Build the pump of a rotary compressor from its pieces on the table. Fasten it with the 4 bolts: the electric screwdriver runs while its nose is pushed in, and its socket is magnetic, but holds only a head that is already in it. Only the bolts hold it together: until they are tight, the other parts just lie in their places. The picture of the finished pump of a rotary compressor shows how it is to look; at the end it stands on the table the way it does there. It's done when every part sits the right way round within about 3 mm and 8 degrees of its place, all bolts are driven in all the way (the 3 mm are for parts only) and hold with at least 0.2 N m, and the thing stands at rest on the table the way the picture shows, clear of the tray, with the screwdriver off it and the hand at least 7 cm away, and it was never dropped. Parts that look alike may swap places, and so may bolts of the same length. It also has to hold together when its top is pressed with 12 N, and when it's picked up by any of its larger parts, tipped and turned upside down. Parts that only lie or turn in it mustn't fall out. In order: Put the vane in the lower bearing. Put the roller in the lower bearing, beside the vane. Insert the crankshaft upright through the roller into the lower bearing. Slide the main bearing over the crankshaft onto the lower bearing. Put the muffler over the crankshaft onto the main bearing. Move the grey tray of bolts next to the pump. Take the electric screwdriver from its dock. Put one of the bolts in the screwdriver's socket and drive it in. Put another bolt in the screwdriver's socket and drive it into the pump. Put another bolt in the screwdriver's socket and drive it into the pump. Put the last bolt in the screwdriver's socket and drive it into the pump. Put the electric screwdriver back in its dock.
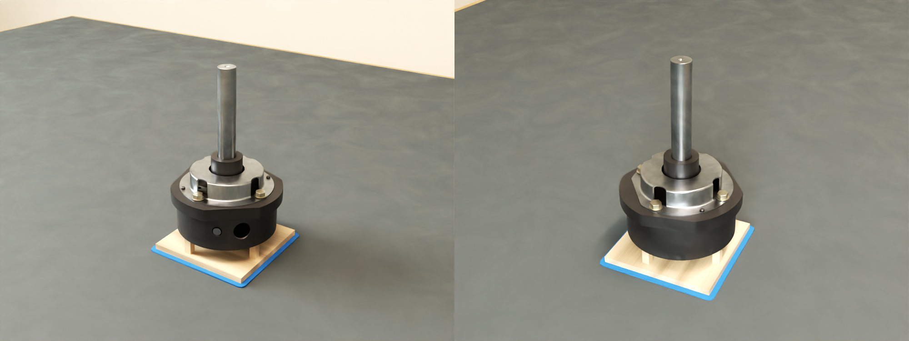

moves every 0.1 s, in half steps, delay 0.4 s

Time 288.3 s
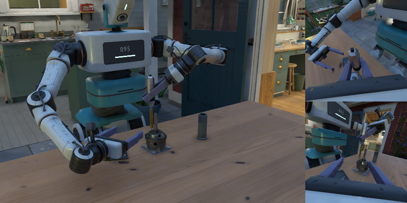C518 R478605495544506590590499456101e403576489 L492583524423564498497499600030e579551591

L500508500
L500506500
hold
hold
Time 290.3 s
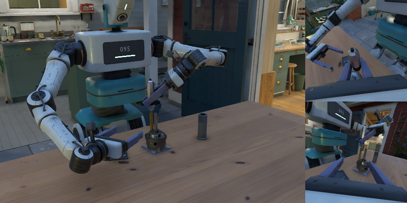C518 R478605495544506590590499456101e403576489 L492587524423564497496500600030e579553592

L499514502
hold
L500514500
L500514500
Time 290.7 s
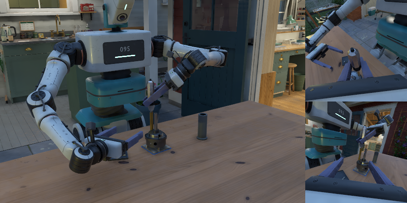C518 R478605495544506590590499456101e403576489 L492588524423564498496500600030e579553591

hold
L499514502
hold
L500514500
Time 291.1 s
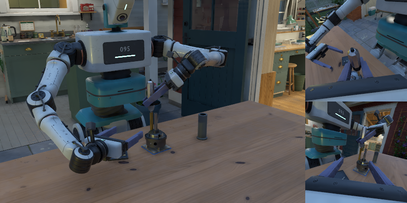C518 R478605495544506590590499456101e403576489 L492588524423564498496500600030e579553591

L500514500
hold
L499514502
hold
